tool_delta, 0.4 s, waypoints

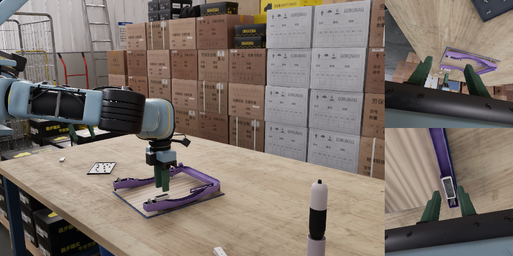R -104 427 1093, 0 100 0, 57 0 -82, 32. L -438 344 1429, 42 74 -53, 78 0 63, 61. Base. Camera 514, 0 22 98, 100 2 0

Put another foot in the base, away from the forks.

R502501501500500500500 L499502501500500500500 B535462500
